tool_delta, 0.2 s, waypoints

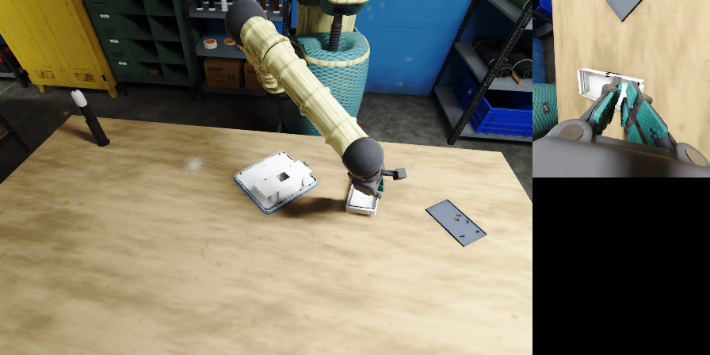R 303 628 536, 41 85 33, -41 49 -77, 11. Base. Camera 750, 0 73 68, 100 1 0

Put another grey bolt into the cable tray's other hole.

R550493512504513486500 B500500500
